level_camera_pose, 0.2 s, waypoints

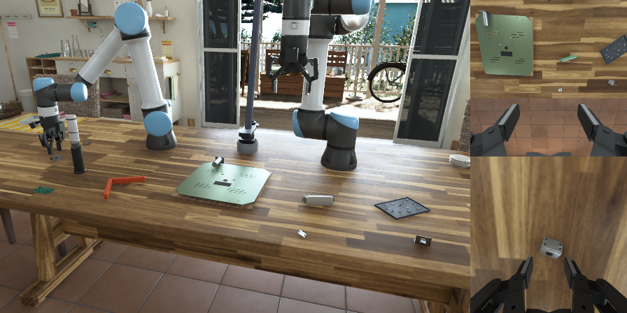R -774 522 1410, -2 100 1, 19 -1 98, 49. L 164 185 1008, 0 100 0, 96 0 -26, 85. Camera 1338, 0 37 93, 100 -1 0
R307630603498600501519499598049 L541546502500600500596500474085

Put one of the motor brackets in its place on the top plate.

R306631603498600501534500594049
